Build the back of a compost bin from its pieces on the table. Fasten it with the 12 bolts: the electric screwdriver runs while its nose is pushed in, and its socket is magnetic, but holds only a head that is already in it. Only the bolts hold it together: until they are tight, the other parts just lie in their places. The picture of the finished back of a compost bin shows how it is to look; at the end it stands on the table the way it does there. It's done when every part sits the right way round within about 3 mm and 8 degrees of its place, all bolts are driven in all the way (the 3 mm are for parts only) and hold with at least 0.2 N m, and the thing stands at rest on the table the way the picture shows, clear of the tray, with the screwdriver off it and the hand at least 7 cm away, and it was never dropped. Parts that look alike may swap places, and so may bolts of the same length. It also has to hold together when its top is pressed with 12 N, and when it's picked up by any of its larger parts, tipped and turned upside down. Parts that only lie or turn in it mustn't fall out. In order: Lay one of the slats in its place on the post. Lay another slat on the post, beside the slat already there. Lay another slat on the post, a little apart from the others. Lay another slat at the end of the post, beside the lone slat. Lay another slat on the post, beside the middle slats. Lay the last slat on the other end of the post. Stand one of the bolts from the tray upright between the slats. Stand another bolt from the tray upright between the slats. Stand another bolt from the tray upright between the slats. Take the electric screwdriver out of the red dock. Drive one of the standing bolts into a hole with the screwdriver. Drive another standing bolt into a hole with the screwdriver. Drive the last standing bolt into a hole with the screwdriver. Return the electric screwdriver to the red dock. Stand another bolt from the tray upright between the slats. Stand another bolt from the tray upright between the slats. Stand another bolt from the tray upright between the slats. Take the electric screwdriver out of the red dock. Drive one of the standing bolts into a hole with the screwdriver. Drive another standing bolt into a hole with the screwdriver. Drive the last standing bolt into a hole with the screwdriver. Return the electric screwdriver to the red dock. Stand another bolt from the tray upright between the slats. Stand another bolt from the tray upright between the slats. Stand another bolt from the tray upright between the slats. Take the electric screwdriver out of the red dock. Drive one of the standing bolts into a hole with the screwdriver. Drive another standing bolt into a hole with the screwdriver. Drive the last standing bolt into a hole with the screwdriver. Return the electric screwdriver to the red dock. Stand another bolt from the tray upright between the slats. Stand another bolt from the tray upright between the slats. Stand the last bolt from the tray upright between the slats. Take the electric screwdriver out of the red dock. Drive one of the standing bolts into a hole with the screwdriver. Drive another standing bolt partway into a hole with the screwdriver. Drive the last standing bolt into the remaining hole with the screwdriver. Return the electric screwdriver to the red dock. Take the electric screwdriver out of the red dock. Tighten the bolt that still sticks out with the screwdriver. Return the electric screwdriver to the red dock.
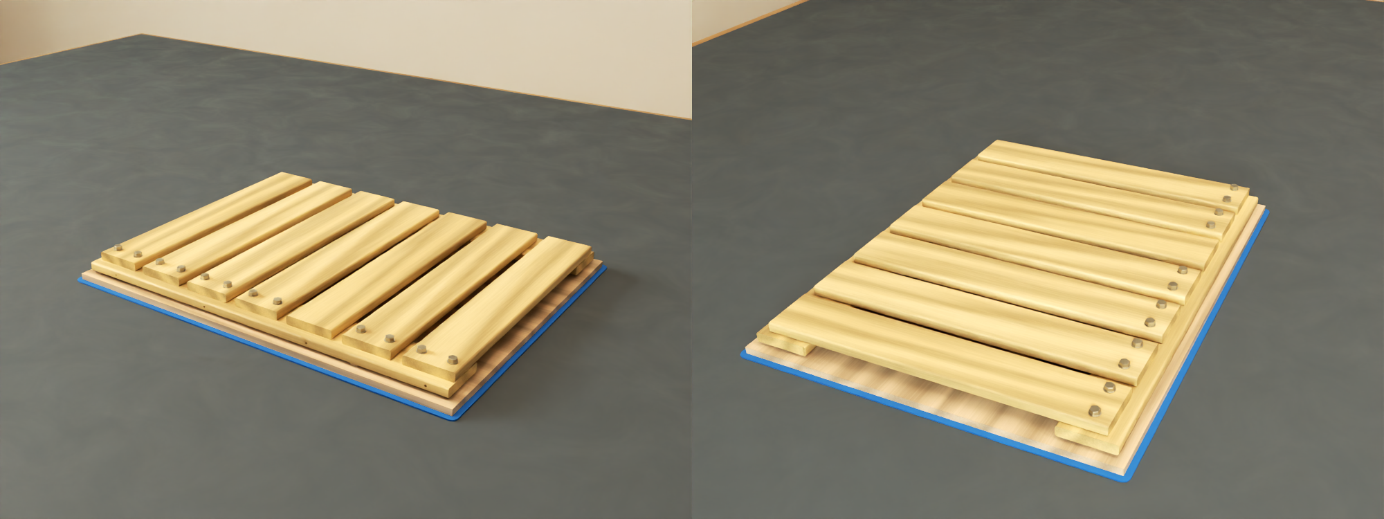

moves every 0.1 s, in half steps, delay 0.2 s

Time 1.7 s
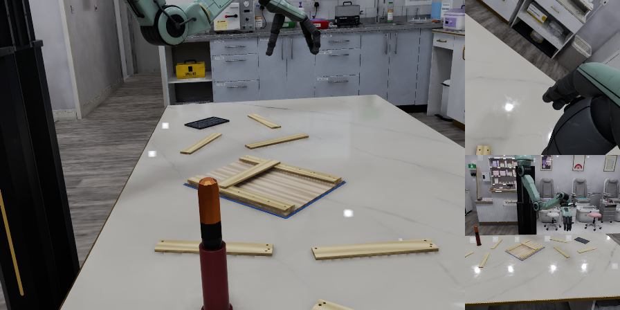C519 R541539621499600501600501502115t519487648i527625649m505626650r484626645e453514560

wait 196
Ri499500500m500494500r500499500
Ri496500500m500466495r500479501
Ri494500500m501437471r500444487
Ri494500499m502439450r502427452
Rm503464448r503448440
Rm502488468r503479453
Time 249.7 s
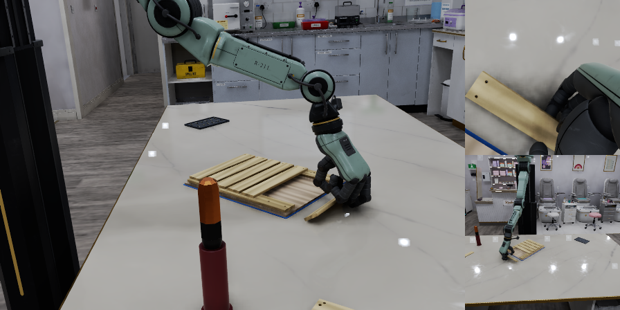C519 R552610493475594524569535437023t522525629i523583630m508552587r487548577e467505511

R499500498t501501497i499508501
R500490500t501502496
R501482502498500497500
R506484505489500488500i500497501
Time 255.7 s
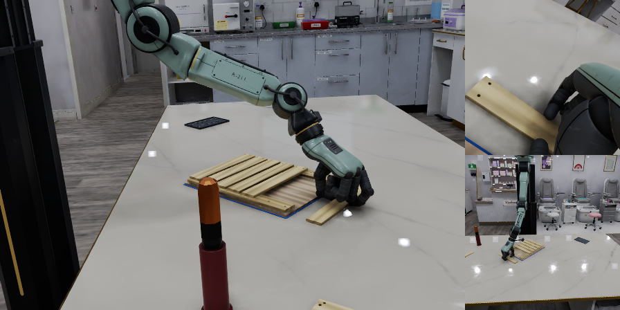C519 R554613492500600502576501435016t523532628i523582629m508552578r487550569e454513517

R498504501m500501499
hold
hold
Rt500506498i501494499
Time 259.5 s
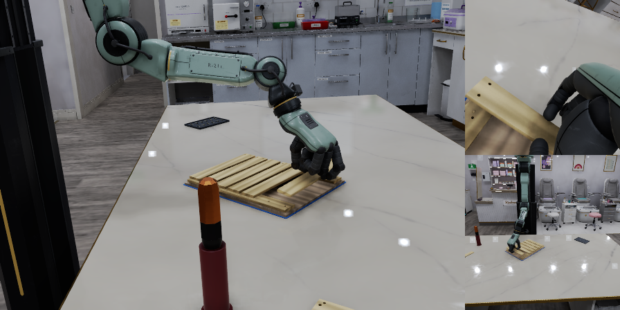C519 R538601509495599514573513433016t523533628i523581630m508554576r486552568e432520521

R481510525
R493516510
R498512504503498500500
hold
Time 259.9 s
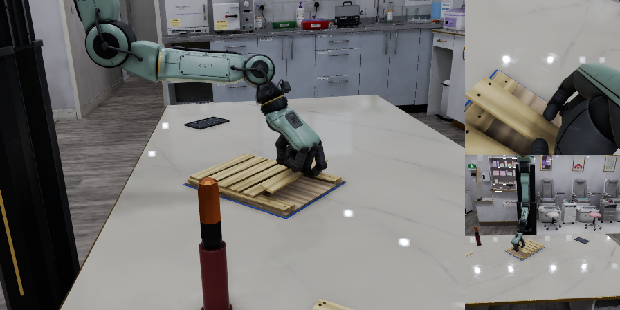C519 R533603516492598518572518433016t523533628i523581630m508554576r486552568e428521522

R499500498
hold
hold
hold
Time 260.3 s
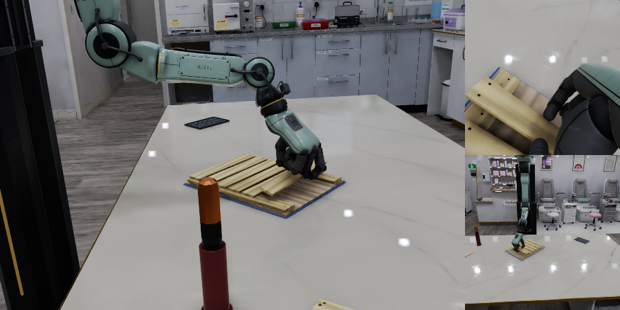C519 R533603516492598519573519434016t523533628i523581630m508554576r486552568e428521522

hold
hold
Rt500506499
hold
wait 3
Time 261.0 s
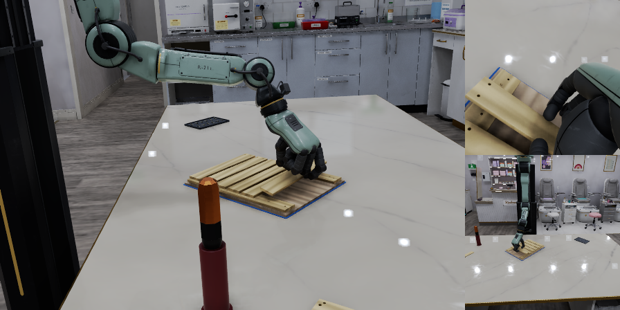C519 R533603516492598519573519434016t523533629i523581630m508554576r486552568e428521522

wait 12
R498504497496500501500
R494508495493500500500
R492512493493498500500
R494514492491498502500
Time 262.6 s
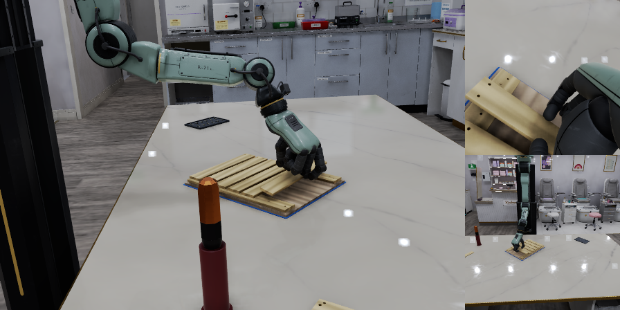C519 R532604515492598517573518434016t523533629i523581630m508554576r486552568e428521522

R496512495
R499510498497500500500
hold
R498502501
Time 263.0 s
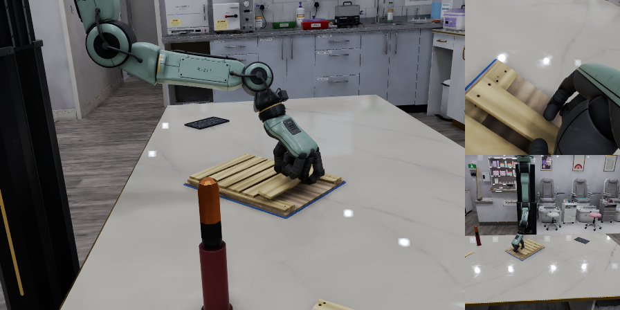C519 R531607514491599512573515434016t523533629i523581630m508554576r486552568e428521522

hold
hold
R500500497
hold
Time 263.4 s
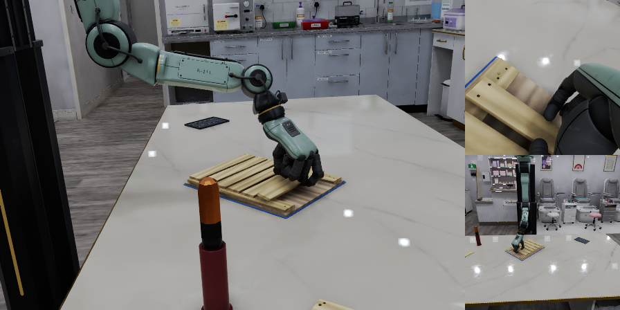C519 R531607514491599512573515434016t523533629i523581630m508554576r486552568e428521522

hold
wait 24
R500498500i501492497
R500498500501500502500
R500498500
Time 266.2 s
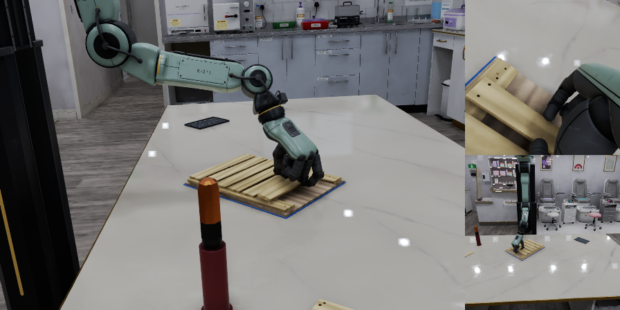C519 R531607513491599512573515434016t523533629i523581630m508554576r486552568e428521522

R500498500i501493497
hold
hold
hold
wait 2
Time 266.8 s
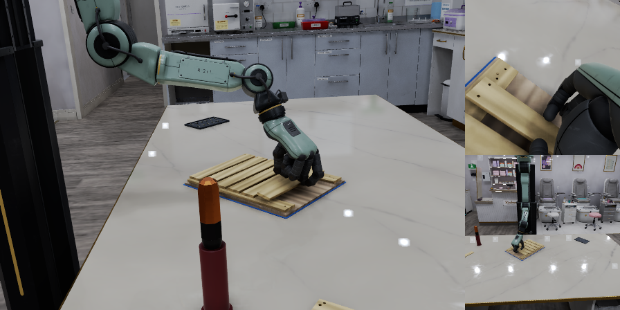C519 R531607513490599512573515434016t523533629i523581630m508554576r486552568e428521522

hold
R500498500
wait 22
R500500500501498502500
hold
hold
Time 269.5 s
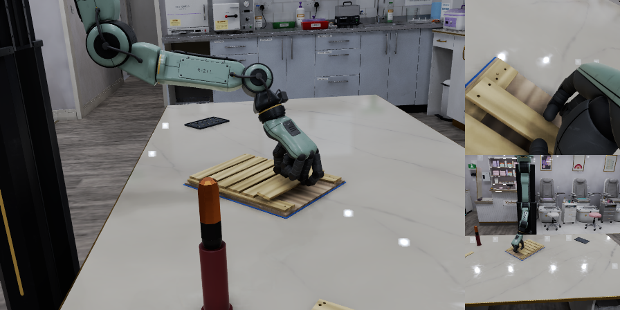C519 R531607514490599513574516434016t523533629i523581630m508554576r486552568e429521522

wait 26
R499502498
R499506498e497508500
R500506500
hold
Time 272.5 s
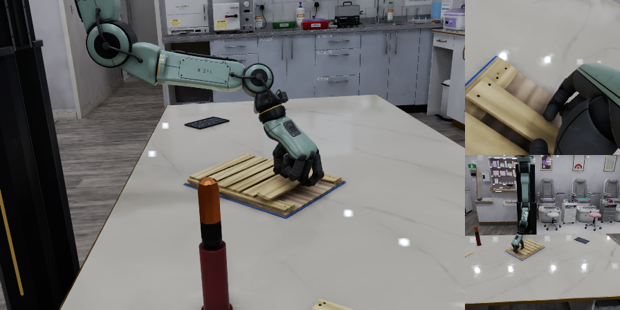C519 R531608513490599513574516434016t523533629i523581630m508554576r486552568e429521522

Ri501493497
hold
Rt500505498i500497500
Rt500506497i500497500m500500501
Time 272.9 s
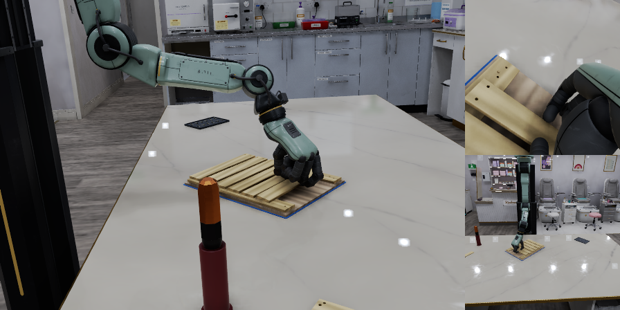C519 R531608513490599513574516434012t522534629i524577629m508554576r486552568e429522522

Rt501506497i501496499
Rt501504498i501496499
Rt500501500i500498500m500500501r500499501
Rt500497501i500502501m500499506r500498505
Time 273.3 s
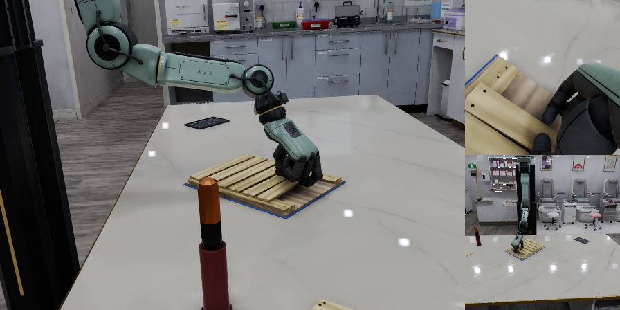C519 R531608513490599513574516434005t523540626i524574629m508554577r486552568e429522522

Rt499492502i499506501m500501508r500499506
Rt500492502i499507501m500499511r501497509
Rr501498508
Rt500498501i500501501
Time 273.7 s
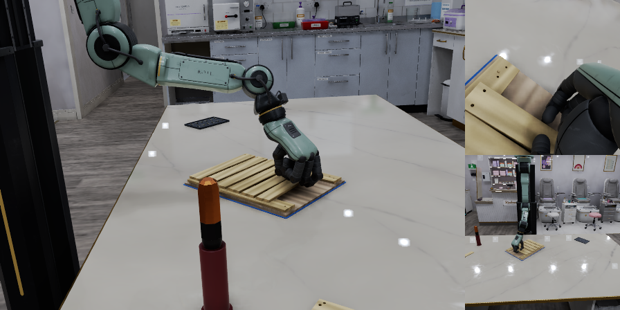C519 R531608513490599513574516434013t522534628i523579630m508554585r486549574e429522522

Rt500497500i500502500
Rt500499500i500501500
Rt500496500i499504500
hold
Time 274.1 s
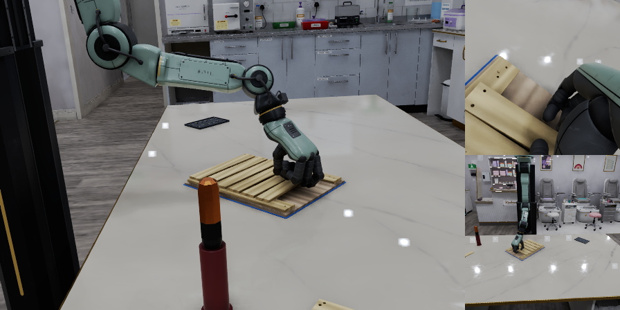C519 R531608513490599513574516434017t522531628i523582630m508553589r487548580e429522522

hold
hold
R498498501t500496500i500503500
R498494501i500502500
R495492504i500503500
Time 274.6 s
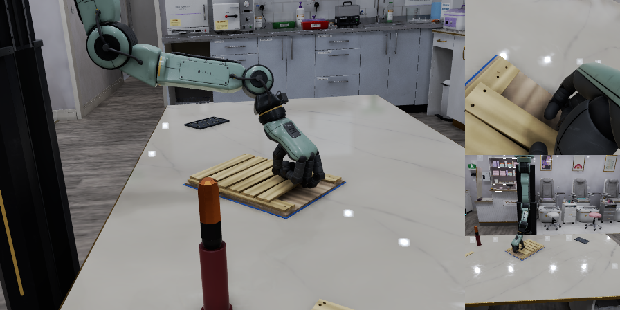C519 R531608513490599513574516434022t522528629i522585630m508553589r487548580e428522522

R494496505t499497500i499504500
R494500505
R495500504
R498500504t500499500
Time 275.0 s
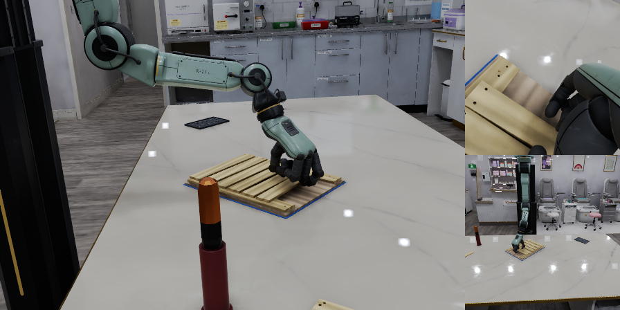C519 R529607514490599513574516434029t522524628i522590630m508553589r487548580e427522522

R498500504
hold
R498498501
R503494498
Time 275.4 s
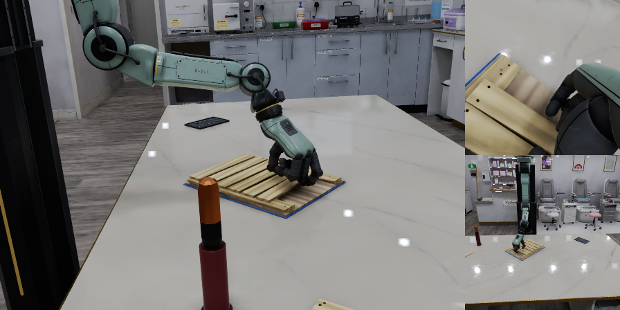C519 R529607515490599513574516434030t522523629i522590630m508553589r487548580e426522523

R508492494
R512488493
R516482495
R517478499
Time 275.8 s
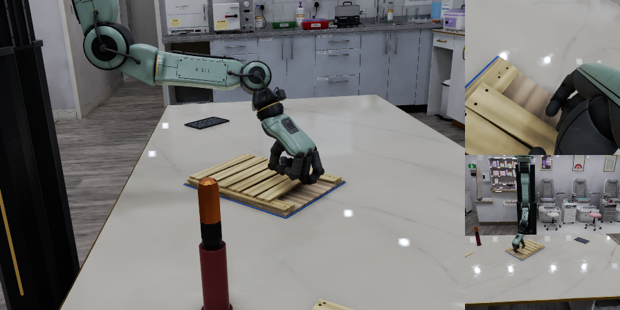C519 R530605514490599513574516434030t522523629i522590630m508553589r487548580e427522522

R518476504
R511480504
hold
hold
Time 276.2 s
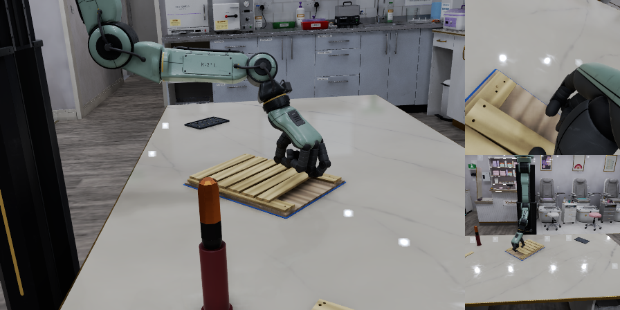C519 R534600514490599513574516434030t522523629i522590630m508553589r487548580e430521522

hold
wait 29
R499500498499500498500
R491502484496500495500
R479504469494500492500
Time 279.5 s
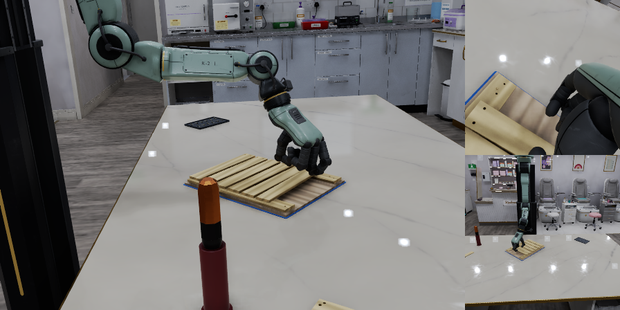C519 R534600514490599512574516434030t522523629i522590630m508553589r487548580e429522522

R470504455490502490500
R467504447489502488500
R465506444489500488500
R462510446489500488500
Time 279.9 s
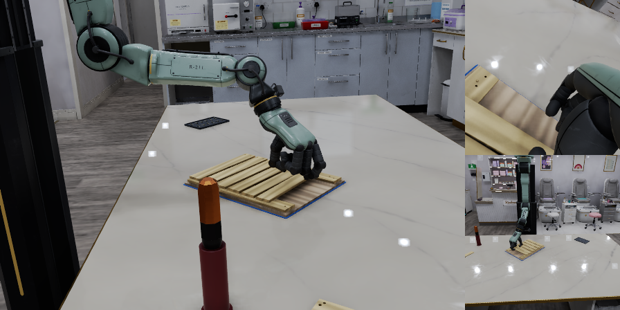C519 R528601505497600506574506433030t522523629i522590630m508553589r487548580e420523522

R462510446489502488500
R460510447489502488500
R462508446488500487500
R464506447486500488500
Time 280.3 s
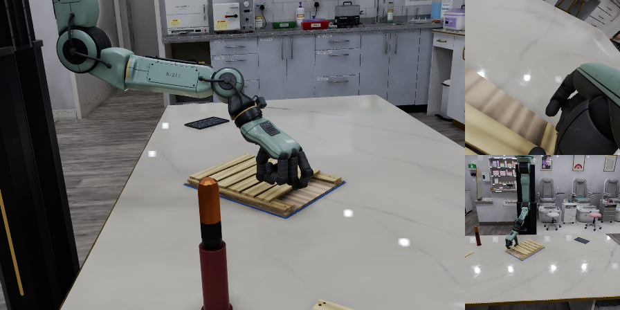C519 R520603492506600498574495433030t522523629i522590630m508553589r487548580e410523523

R474506459490502490500
R484508472492502493500
R492512486
R496516498
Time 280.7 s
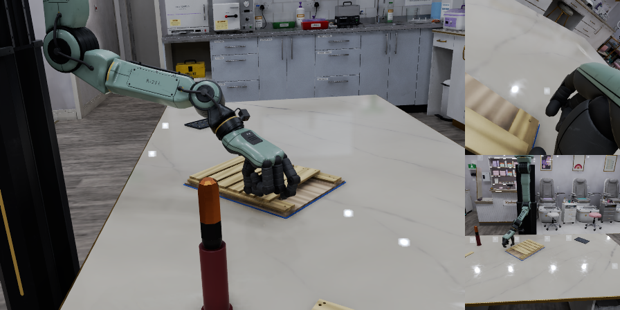C519 R514604483513599491573484433030t522523629i522590630m508553589r487548580e404522525

R501514502
R504510502
R502506503
R502502503
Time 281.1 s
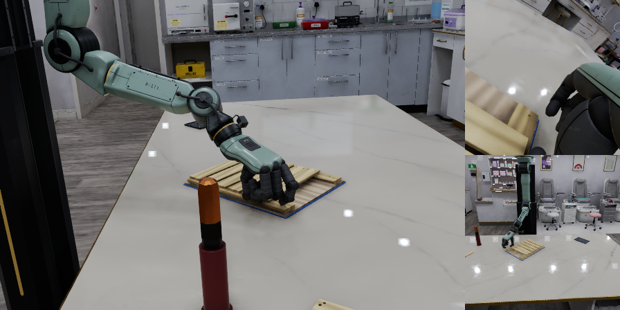C519 R514607482513599490573483433030t522523629i522590630m508553589r487548580e405523524

R504498502
R504496502
R501490502
R501486502
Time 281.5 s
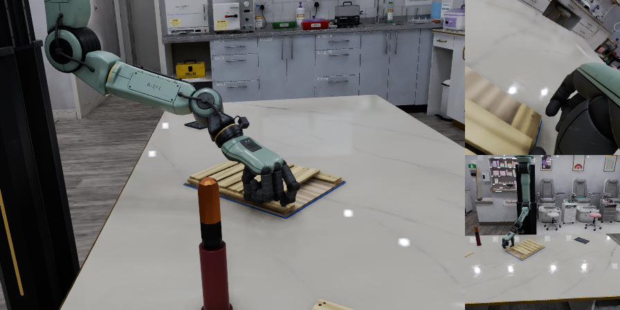C519 R515607483513599490572483433030t522523629i522590630m508553589r487548580e405523524

R507488512501500502500
R517490525502500503500
R526490541505500504500
R531492554506500505500
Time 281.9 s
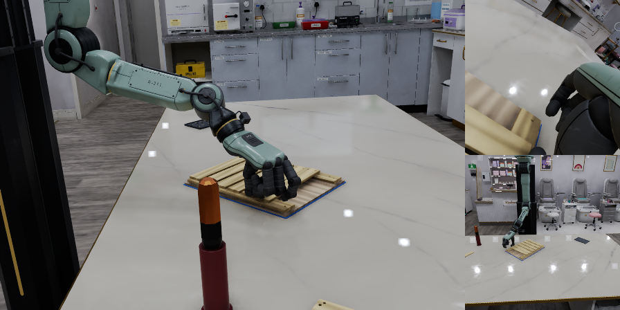C519 R517605486512599491573485433030t522523629i522590630m508553589r487548580e405523524

R532492559506500508500
R532490556506500508500
R531490554508500507500
R532492556508498507500
